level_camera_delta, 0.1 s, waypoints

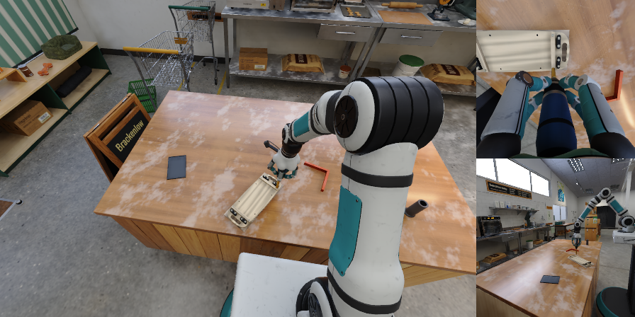R 189 742 509, 0 100 6, 100 1 -10, 28, tips 0 -25 146, 21 -6 147, 12 16 146, -12 17 147, -23 -6 146. Base. Camera 900, 0 78 62, 100 0 0

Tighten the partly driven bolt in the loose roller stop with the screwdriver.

R500504499500500500485t501531480i459514464m478469471r526464463l541512467 B500500500
